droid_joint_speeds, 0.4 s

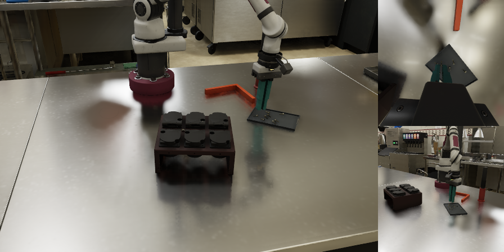R joints -45 47 92 -15 51 -153, 315 304 41, 0 -4 -100, -10 99 -4, 6. Camera 1201 -133 531, -84 19 -51, 22 98 1

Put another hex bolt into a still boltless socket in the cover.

[0.03, -0.11, 0.01, -1.17, 0.08, 1.36, 0.95]
